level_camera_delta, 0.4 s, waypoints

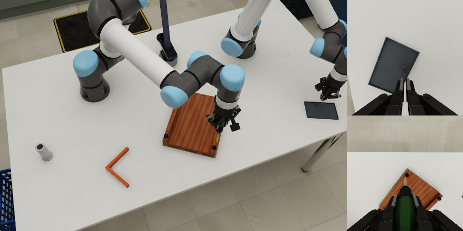R 181 985 616, 0 100 2, -93 1 -36, 28. L 719 1156 875, -1 100 -1, -35 0 94, 4. Camera 1228, 0 83 55, 100 0 0

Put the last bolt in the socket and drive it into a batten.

R497514493499501501472 L500502500500500499503
